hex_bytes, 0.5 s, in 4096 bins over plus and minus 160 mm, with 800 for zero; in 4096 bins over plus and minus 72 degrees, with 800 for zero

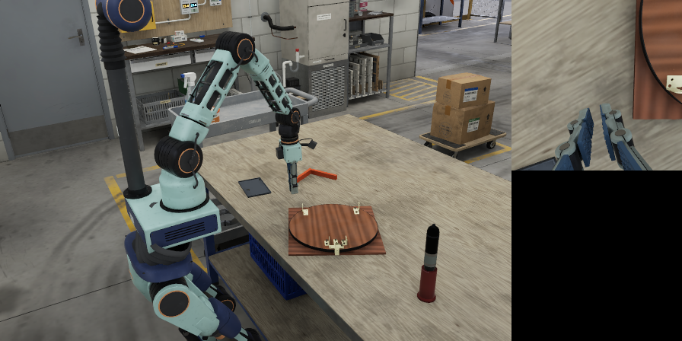R 91 814 1622, 4 100 1, 19 0 -98, 14. Base. Camera 1635, -3 41 91, 100 6 0

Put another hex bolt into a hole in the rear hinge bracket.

5FA5EE7F78047F934CE69800800800
